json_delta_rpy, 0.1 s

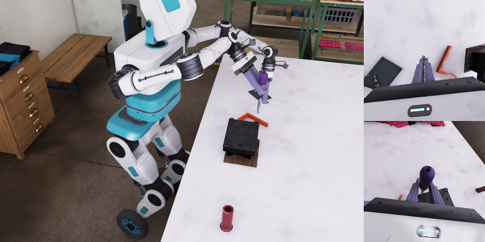R 535 99 1054, 70 -8 -71, -11 -99 0, 29. L 489 372 816, 13 -33 -93, 25 -90 35, 4. Base. Camera 853 -1211 1883, -38 70 -61, 88 48 0

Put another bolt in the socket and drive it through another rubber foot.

{"right": {"position": {"x": -0.4, "y": 1.5, "z": 0.5}, "grip": 0.00}, "left": {"position": {"x": 6.1, "y": -16.0, "z": 2.0}, "rotation": {"roll": -0.2, "pitch": -4.4, "yaw": -4.9}, "grip": 0.00}}
